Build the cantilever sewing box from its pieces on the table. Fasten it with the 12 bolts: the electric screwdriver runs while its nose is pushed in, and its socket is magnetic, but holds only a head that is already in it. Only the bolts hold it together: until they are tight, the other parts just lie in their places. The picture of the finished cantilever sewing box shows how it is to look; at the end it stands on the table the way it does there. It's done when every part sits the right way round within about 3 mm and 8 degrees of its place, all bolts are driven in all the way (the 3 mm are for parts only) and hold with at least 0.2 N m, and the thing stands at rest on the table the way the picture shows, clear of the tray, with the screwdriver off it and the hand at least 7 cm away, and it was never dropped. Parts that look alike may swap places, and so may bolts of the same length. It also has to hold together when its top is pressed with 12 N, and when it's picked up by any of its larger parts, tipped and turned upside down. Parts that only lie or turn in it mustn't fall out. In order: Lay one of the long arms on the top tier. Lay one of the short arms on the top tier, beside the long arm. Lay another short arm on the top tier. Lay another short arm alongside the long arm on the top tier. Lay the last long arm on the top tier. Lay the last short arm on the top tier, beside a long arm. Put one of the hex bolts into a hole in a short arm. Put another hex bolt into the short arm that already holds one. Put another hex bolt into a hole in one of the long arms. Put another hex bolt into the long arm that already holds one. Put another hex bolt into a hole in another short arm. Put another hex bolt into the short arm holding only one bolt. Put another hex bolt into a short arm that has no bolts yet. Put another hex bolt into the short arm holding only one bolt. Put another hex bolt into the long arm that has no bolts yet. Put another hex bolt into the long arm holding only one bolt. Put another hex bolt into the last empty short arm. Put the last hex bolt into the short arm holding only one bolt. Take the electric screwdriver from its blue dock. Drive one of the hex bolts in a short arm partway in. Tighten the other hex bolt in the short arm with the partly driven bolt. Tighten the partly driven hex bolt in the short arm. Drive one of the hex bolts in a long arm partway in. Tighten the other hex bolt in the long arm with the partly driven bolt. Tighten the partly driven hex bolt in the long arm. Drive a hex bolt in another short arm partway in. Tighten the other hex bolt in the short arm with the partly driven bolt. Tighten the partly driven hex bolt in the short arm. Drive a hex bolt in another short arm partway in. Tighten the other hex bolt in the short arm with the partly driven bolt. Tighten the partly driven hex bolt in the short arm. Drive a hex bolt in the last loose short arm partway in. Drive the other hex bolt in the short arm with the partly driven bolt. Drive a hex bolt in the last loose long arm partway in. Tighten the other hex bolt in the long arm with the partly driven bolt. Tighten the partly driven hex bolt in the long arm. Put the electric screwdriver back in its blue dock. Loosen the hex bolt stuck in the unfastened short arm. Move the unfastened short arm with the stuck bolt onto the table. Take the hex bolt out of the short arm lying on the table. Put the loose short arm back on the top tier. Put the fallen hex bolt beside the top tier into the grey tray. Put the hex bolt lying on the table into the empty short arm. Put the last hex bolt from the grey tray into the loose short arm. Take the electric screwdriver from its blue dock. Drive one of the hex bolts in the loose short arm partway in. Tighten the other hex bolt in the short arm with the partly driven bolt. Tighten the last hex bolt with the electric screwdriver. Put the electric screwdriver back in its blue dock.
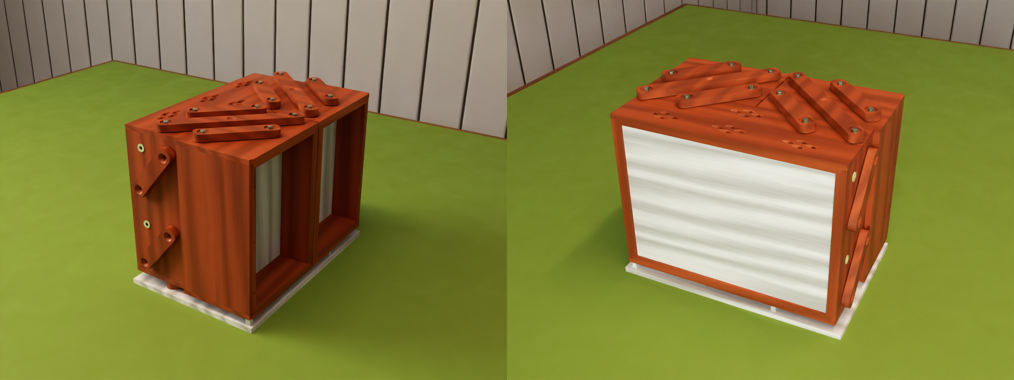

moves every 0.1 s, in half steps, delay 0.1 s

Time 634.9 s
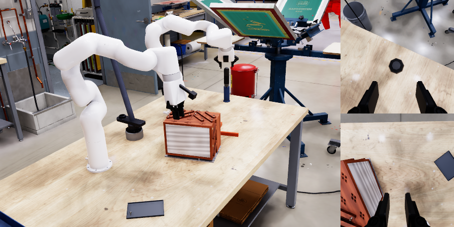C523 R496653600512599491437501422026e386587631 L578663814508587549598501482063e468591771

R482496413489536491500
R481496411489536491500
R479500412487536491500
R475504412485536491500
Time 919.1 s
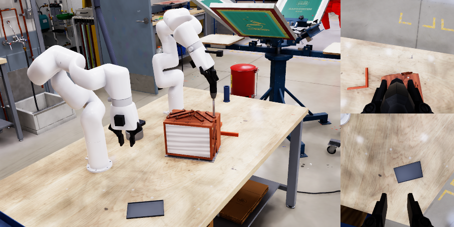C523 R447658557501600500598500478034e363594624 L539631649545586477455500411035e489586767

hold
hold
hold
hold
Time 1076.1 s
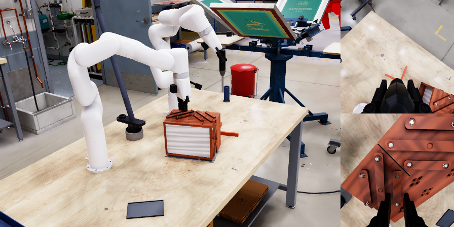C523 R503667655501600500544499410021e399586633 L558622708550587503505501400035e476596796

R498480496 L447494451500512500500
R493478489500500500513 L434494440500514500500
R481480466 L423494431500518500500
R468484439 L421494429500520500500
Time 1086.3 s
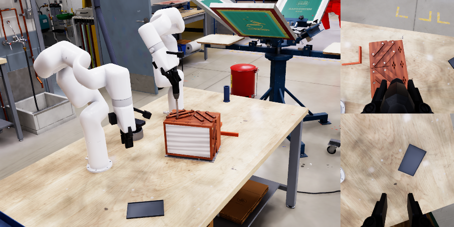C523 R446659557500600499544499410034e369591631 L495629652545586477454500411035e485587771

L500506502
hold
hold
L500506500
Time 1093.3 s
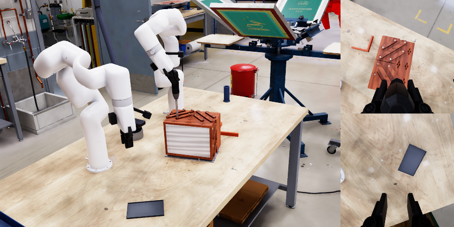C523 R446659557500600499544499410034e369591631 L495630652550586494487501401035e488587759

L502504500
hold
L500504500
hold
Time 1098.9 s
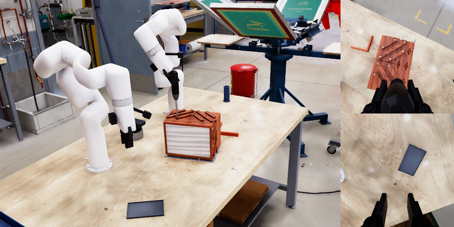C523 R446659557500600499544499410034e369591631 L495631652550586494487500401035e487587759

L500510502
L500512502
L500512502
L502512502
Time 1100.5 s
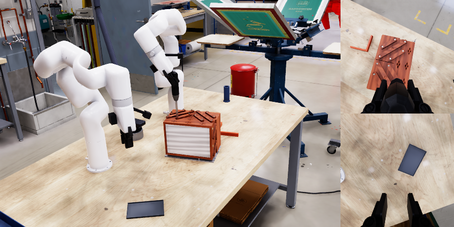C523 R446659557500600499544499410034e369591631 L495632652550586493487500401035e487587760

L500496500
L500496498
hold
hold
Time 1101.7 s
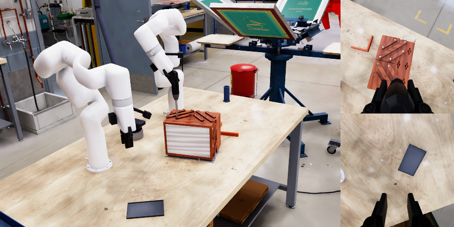C523 R446659557500600499544499410034e369591631 L495630652550586494487500401035e487587759

L525476510502514500500
L540480518500524500500
L552486523498532500500
L555492525498534500500
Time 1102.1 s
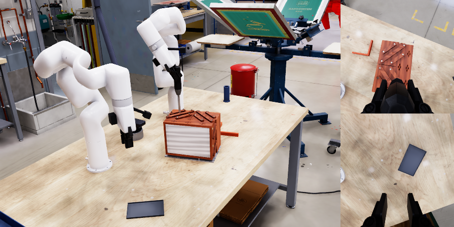C523 R446659557500600499544499410034e369591631 L499625654549586490478501403035e486587765

L550494523500532500500
L538496516500524500500
L521498510500516500500
L511498505
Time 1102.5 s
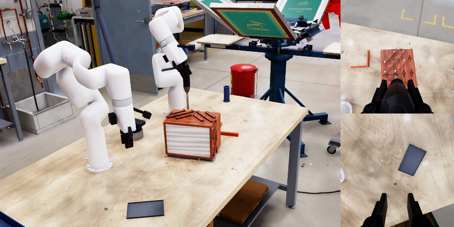C523 R446659557500600499544499410034e369591631 L509624658546586479457501409035e484588777

L502498502
hold
hold
hold
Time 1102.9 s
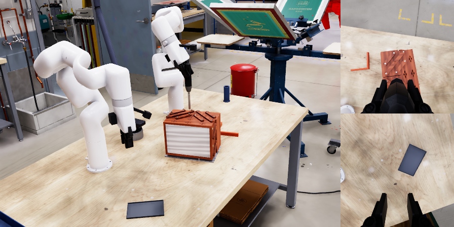C523 R446659557500600499544499410034e369591631 L510624659545586478455501411035e484588779

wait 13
L498502500
L498506500
L496512500
L496516498
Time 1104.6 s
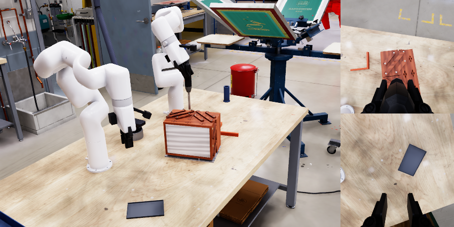C523 R446659557500600499544499410034e369591631 L510625659545587478455501411035e484588778

L496518498
L498514500
L498508500
L498508500
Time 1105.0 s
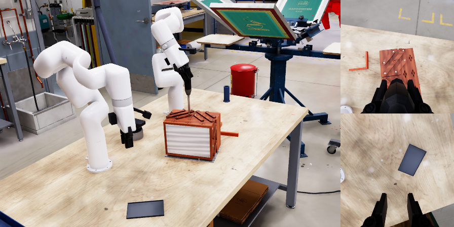C523 R446659557500600499544499410034e369591631 L510628659545586478455501411035e484588779

L500506500
L500506500
L500502500
L500504500
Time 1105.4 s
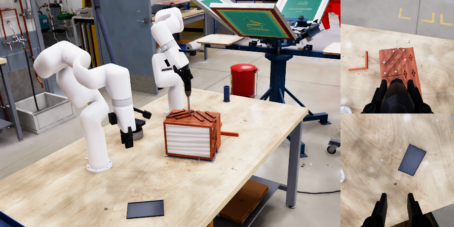C523 R446659557500600499544499410034e369591631 L510630659545586478455501411035e484588779

L500504500
L500504500
L500504500
hold
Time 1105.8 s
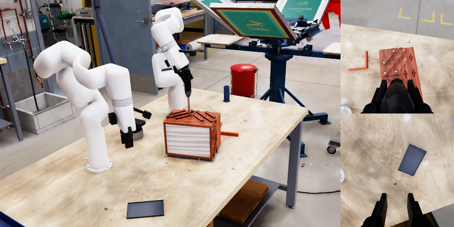C523 R446659557500600499544499410034e369591631 L510630659545587478455501411035e484588779

hold
hold
hold
hold
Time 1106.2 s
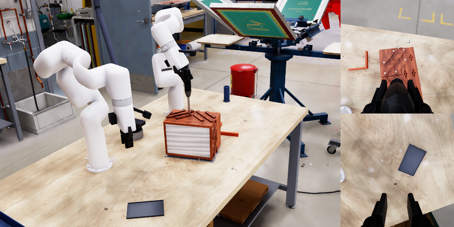C523 R446659557500600499544499410034e369591631 L510630659545586478455501411035e484588779

hold
L500502500
hold
hold
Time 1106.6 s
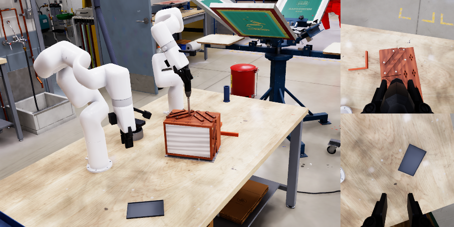C523 R446659557500600499544499410034e369591631 L510630659545586478455501411035e484588779

hold
hold
hold
hold
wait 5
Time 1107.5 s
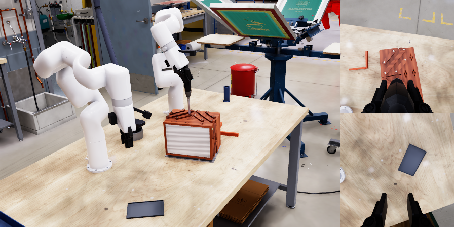C523 R446659557500600499544499410034e369591631 L510630659545586478455501411035e484588779

hold
L500500500
hold
hold
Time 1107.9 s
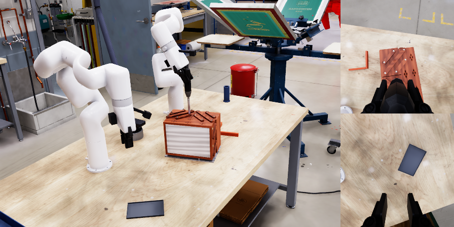C523 R446659557500600499544499410034e369591631 L510630659545586478455501411035e484588779

hold
hold
hold
hold
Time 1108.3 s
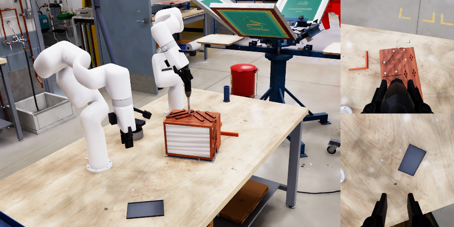C523 R446659557500600499544499410034e369591631 L510630659545586478455501411035e484588779

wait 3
L500504500
L502506502
L502510504
L502512504
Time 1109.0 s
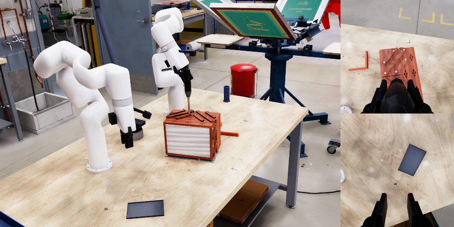C523 R446659557500600499544499410034e369591631 L510630659545586478455501411035e484588779

L500514502
L500514502
hold
L502512502
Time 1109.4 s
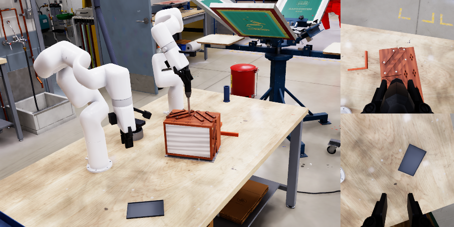C523 R446659557500600499544499410034e369591631 L510631659545586477455500411035e484588780

hold
hold
hold
hold
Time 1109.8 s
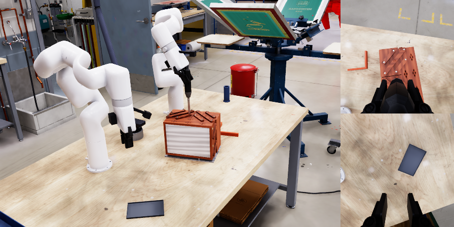C523 R446659557500600499544499410034e369591631 L510631659545586477455500411035e484589780

L502512502
hold
hold
hold
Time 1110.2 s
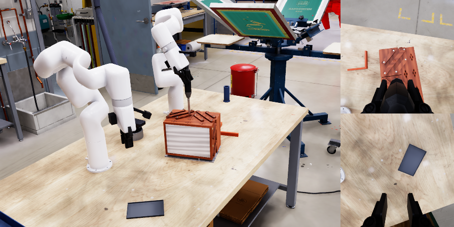C523 R446659557500600499544499410034e369591631 L510631659545586477455500411035e484589780

L502506500
L502500498
L502498498
L500500500
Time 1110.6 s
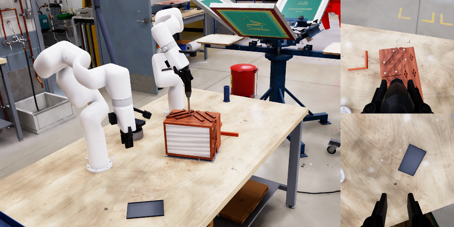C523 R446659557500600499544499410034e369591631 L510631659545586478455501411035e484588780

L500500500
hold
hold
hold
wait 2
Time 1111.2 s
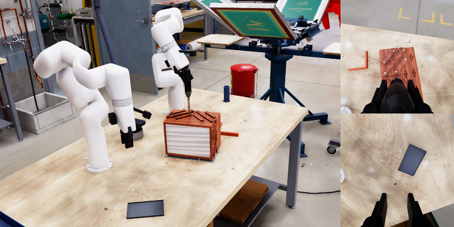C523 R446659557500600499544499410034e369591631 L510631659545586478455501411035e484588779

hold
L500508502
L500514502
L500516502
L502516502
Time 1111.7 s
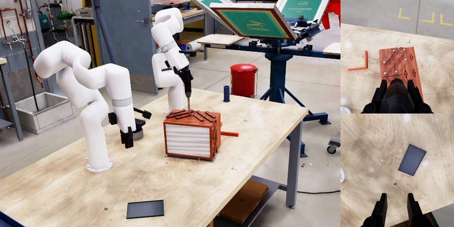C523 R446659557500600499544499410034e369591631 L510631659545586477455500411035e484588780

hold
hold
hold
hold
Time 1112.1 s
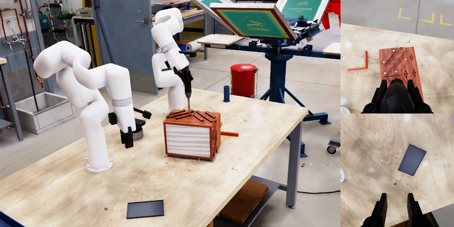C523 R446659557500600499544499410034e369591631 L510632659545586477455500411035e484589780

hold
hold
hold
hold
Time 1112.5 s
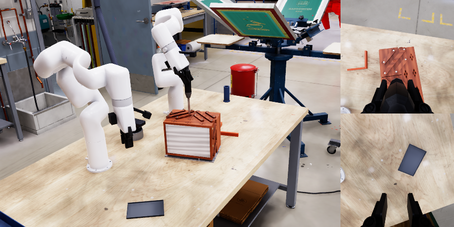C523 R446659557500600499544499410034e369591631 L510632659545586477455500411035e484589780

hold
L500512502
hold
hold
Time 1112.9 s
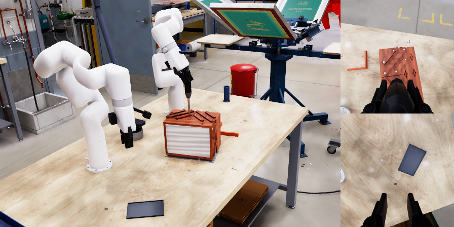C523 R446659557500600499544499410034e369591631 L510632659545586477455500411035e484589780

hold
L502512500
hold
hold
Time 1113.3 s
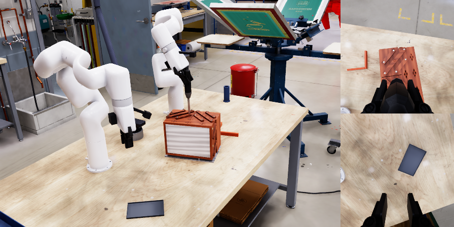C523 R446659557500600499544499410034e369591631 L510632660545586477455500411035e484589780

L500512502
hold
L502512502
hold
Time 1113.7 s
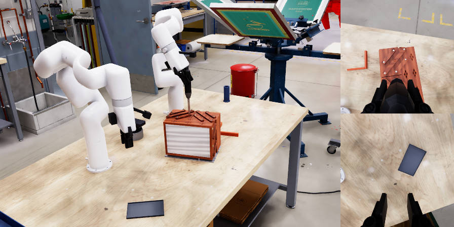C523 R446659557500600499544499410034e369591631 L510632660545586477455500411035e484589781

L502512502
hold
L500514500
hold
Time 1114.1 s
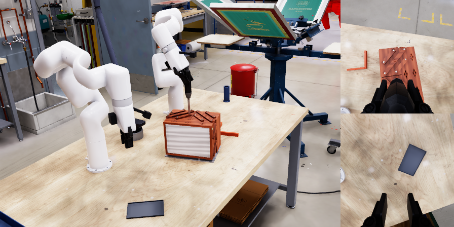C523 R446659557500600499544499410034e369591631 L510632660545586477455500411035e484589781

hold
hold
hold
hold
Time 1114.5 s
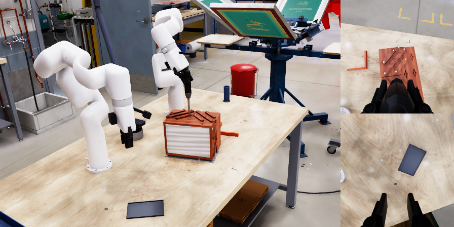C523 R446659557500600499544499410034e369591631 L510632659545586477455500411035e484589780

hold
hold
hold
L502512502
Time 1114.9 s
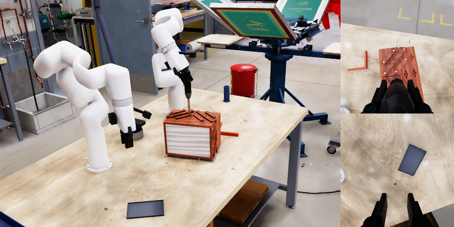C523 R446659557500600499544499410034e369591631 L510632659545586477455500411035e484589780

L502506500
L502500500
L502496498
L500496498
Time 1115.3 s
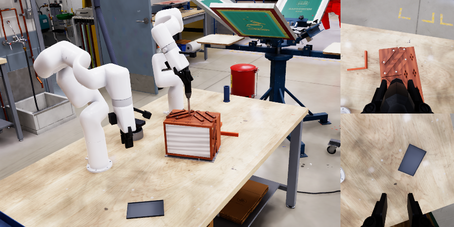C523 R446659557500600499544499410034e369591631 L510632659545586477455500411035e484588780

L500496498
hold
hold
hold
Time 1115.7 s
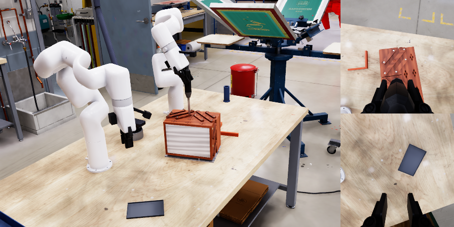C523 R446659557500600499544499410034e369591631 L510631659545586478455501411035e484588779

hold
hold
hold
L500488500
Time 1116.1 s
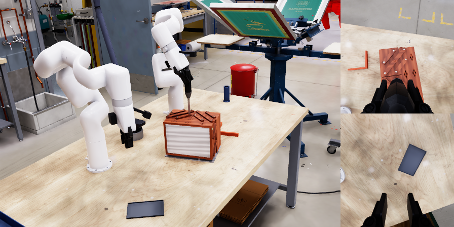C523 R446659557500600499544499410034e369591631 L510631659545587478455501411035e484588779

L500478500
L494466497
L483458492
L460474480
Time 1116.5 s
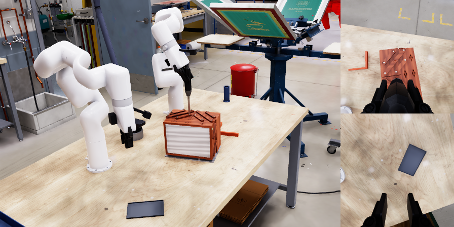C523 R446659557500600499544499410034e369591631 L510628659545586477455500411035e484588779

L439480468
L430488464
L447496473
L470498483
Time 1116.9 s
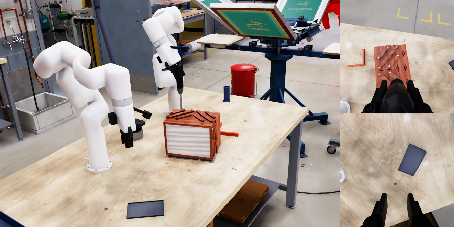C523 R446659557500600499544499410034e369591631 L499624654545586478455501411035e485587772

L485498493498502500500
hold
hold
hold
